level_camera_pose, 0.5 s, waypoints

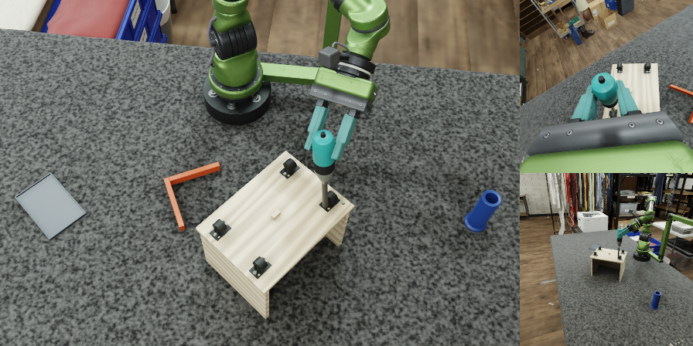R 96 757 518, -33 57 -75, -88 11 47, 37. Camera 1108, -1 85 53, 100 1 0
R524689380467557425412511547037

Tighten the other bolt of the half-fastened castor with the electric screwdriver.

R528689377462559428412501547027
